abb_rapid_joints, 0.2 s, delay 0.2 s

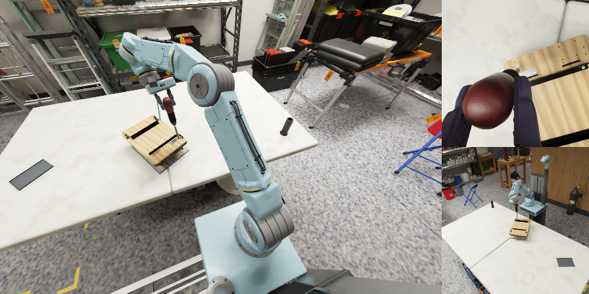R joints -8 44 34 56 -81 155 -51, 539 204 311, -48 -17 -86, -36 93 2, 34. Torso joints 440. Base. Camera 11 159 662, 59 -21 -78, -34 -94 0
MoveAbsJ [-7.6,43.7,34.2,56.0,-80.7,155.4,-50.8], vmax, fine, tool0;
g_MoveTo 34.3;
Set_torso [440.4];
Set_base [0.0,0.0,0.0];

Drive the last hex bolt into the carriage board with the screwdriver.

MoveAbsJ [-10.7,41.0,33.8,61.2,-88.2,151.0,-71.2], vmax, fine, tool0;
g_MoveTo 25.8;
Set_base [-0.1,0.2,0.0];
